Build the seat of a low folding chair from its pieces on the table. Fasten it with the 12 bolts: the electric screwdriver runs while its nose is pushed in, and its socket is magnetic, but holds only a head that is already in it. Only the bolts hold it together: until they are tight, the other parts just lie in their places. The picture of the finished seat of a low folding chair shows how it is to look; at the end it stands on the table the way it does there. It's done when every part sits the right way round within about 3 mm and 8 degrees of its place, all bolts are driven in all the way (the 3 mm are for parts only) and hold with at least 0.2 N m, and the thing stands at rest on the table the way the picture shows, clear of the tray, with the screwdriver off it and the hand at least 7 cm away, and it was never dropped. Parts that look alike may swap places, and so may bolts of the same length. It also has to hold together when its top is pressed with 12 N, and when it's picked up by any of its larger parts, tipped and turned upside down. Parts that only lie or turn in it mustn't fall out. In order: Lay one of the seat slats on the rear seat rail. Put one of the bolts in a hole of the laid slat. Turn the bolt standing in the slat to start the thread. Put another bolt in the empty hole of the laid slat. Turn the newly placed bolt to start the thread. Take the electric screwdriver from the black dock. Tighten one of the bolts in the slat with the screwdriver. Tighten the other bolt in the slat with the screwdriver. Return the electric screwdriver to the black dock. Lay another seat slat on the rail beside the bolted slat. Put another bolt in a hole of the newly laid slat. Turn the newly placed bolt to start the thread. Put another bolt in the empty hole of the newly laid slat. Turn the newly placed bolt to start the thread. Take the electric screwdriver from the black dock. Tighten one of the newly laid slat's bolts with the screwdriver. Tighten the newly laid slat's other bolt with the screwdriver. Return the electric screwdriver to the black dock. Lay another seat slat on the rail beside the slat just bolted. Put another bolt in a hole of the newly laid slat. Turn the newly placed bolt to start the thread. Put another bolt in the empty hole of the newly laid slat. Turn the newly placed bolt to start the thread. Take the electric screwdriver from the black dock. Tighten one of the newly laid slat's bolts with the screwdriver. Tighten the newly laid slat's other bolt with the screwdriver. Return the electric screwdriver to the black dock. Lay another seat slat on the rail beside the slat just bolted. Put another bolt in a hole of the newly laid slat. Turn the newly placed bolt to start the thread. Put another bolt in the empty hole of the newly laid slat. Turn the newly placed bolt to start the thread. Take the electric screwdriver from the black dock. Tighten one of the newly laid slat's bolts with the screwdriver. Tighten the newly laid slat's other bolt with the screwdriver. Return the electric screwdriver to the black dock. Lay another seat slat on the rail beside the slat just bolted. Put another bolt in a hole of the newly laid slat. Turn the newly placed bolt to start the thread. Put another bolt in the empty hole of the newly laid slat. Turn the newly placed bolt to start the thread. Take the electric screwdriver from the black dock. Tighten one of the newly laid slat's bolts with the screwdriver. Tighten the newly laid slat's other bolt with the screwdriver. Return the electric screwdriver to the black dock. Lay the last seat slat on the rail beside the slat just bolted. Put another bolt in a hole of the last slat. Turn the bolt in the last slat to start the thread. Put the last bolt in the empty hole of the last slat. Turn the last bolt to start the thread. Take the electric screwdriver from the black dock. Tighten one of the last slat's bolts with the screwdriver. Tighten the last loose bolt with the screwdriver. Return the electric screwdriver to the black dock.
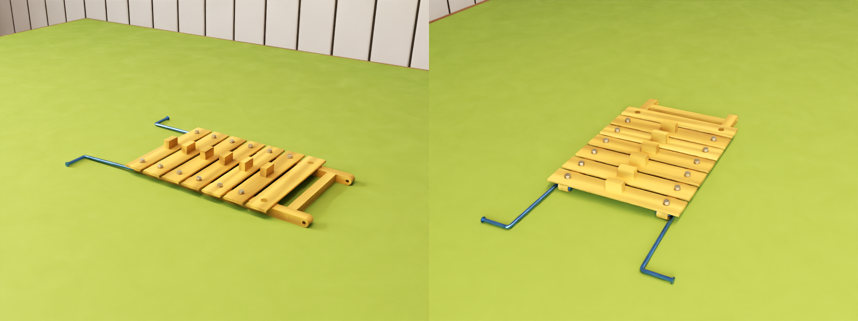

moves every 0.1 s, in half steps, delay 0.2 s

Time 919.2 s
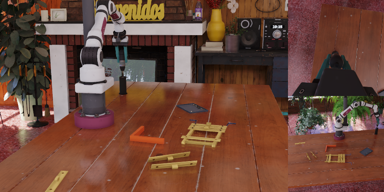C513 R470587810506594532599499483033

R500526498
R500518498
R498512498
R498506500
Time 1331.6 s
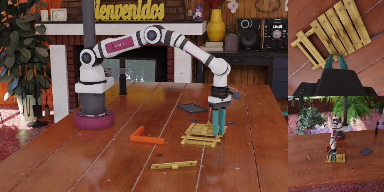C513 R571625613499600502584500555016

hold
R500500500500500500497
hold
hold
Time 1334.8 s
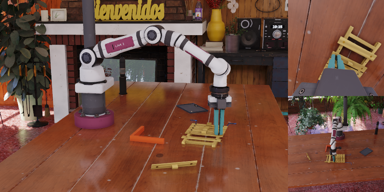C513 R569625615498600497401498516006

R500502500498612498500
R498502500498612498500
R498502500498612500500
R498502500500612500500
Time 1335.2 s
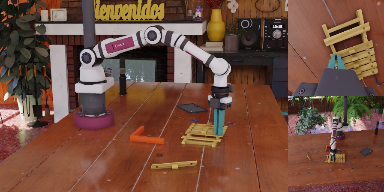C513 R570625615497600498446500584006

R500502500500612498500
R500502500498614498500
R500502500498602500508
R500502500500562500500
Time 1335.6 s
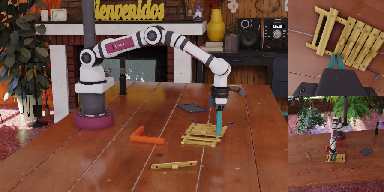C513 R571625614498600501526500597006

R500502500500522500500
R500500500
R500500500500488500500
R500498500500448500500
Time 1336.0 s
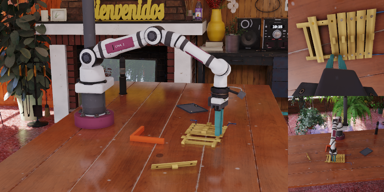C513 R571625614498600501551500586014

R500498500500410502500
R500498500500392502500
R500500500502390502500
R500500500502390500500
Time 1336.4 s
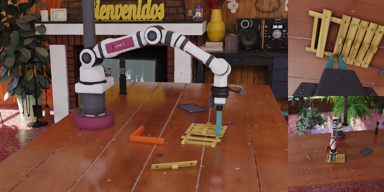C513 R571625614497600500498500600014

R500500500502388500500
R500500500502388502500
R500500500500390502500
R500500500500390500500
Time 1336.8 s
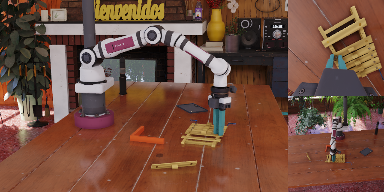C513 R570625615497600498425499567014

R500500500502390502500
R500500500502388502500
R500500500502388502500
R500500500502390502500
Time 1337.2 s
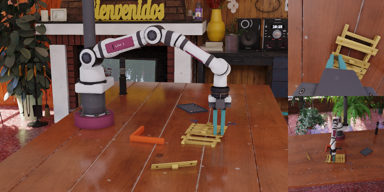C513 R569625615498600497400498501014

R500500500502390502500
R500500500502388500500
R500500500500388500500
R500500500500388500500
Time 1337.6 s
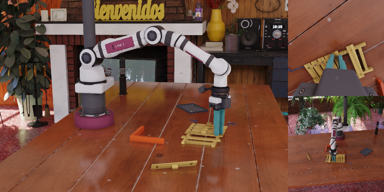C513 R568625614500600497431498427014

R500500502500390502500
R500500500500390502500
R500500500502400502494
R500500500502438500500
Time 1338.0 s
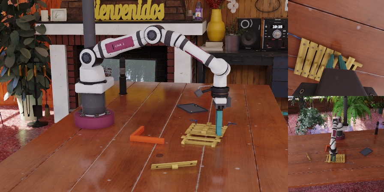C513 R569625613502600498517498401014

R500500500500478500500
R500500500500498500497
hold
hold
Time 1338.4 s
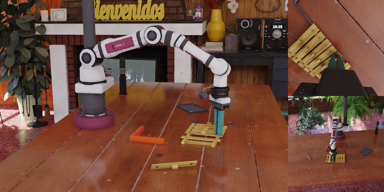C513 R569625613502600500543499410006

R500500500498510500500
R500500500498550500500
R500502500500590500500
R500502500500608498500
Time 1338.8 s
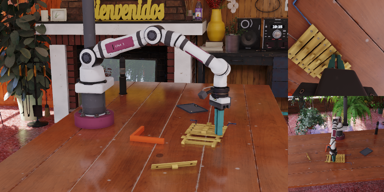C513 R569625613502600499536498407006

R500502500498612498500
R500502500498612500500
R500502500500612500500
R500502502500610498500
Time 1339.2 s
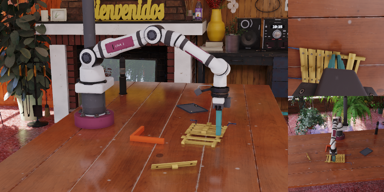C513 R568625614501600497450497414006

R500502502500610498500
R500502502500610498500
R500502500500610498500
R500502500498612498500
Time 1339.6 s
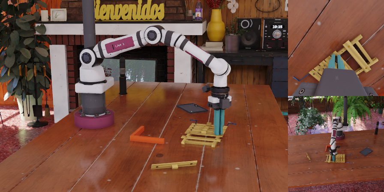C513 R568625615499600497403498478006

R500502502498612498500
R500502502500610498500
R502502500500610498500
R502502500500612498500
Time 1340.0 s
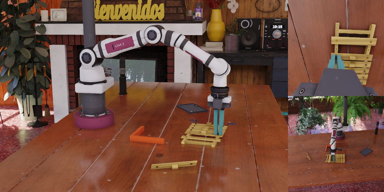C513 R569625615497600497417499556006

R502502500498612498500
R500502500498610498500
R500502500498612498500
R500500500498612498500
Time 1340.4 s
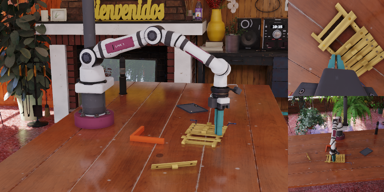C513 R570625615497600499485500599006

R502500498500600500510
R502502498500560500500
hold
hold
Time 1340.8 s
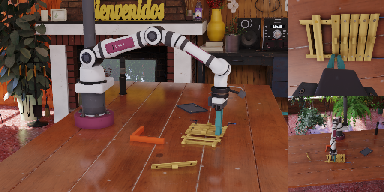C513 R571626614497600501550500587016

R500498500
hold
hold
hold
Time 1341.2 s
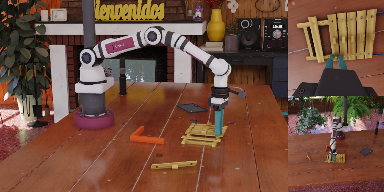C513 R571625614497600501551500586016

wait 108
R500496500
R500492502
R500488502
R499486504
R497482514500492500500
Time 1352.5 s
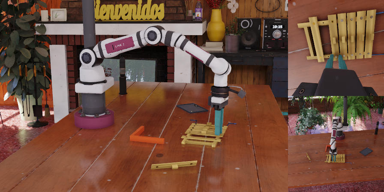C513 R571624614497600501551500586016

R497482528500480500500
R497484548500462500500
R495488564502446500505
R495492578502430500500
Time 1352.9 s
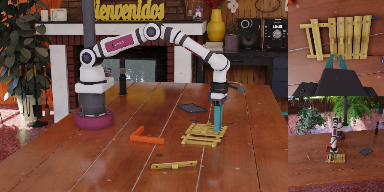C513 R570621617498600501545501590016

R495494585502418502500
R496494583502414502497
R494494580502414502500
R495492576502412500507
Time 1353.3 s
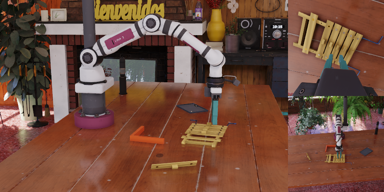C513 R569619633497600499497501600021

R496492573504412501500
R496496571504412503500
R495498568502412502500
R493498566502412502500
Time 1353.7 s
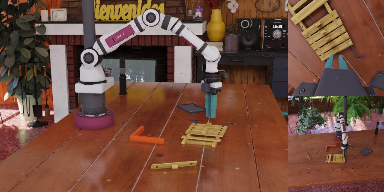C513 R567617652498600498431500572018

R491500566502414502500
R493500564502414500500
R495498564502414500500
R499498565502412502500
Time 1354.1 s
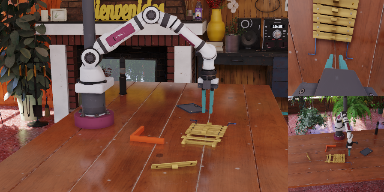C513 R565617665498600497403499523018

R499500565502412502500
R498504563502414500500
R496506562502412500500
R496506562502412502500
